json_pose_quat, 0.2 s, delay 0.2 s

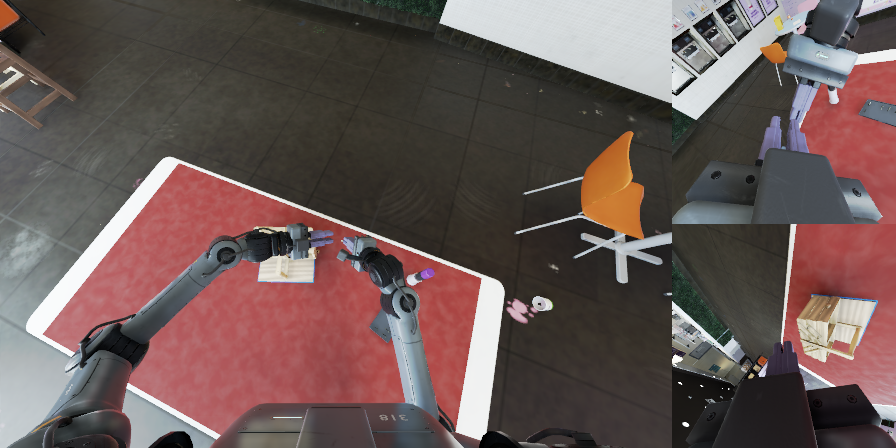R 432 -43 338, 59 39 -70, -79 11 -61, 2. L 430 24 391, 26 -89 -38, -82 1 -57, 13. Base. Head 0 69. Camera 216 0 1049, 36 0 -93, 0 -100 0
{"right": {"position": [0.432, -0.043, 0.338], "rotation": [0.376, -0.664, 0.641, -0.084], "gripper": 0.002}, "left": {"position": [0.430, 0.024, 0.391], "rotation": [0.171, 0.462, -0.689, 0.532], "gripper": 0.013}, "base": [0.000, 0.000, 0.000], "head": [-0.001, 1.200]}

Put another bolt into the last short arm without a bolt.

{"right": {"position": [0.450, -0.022, 0.366], "rotation": [0.356, -0.701, 0.614, -0.063], "gripper": 0.000}, "left": {"position": [0.433, 0.018, 0.386], "rotation": [0.172, 0.463, -0.688, 0.532]}, "head": [0.001, 1.199]}
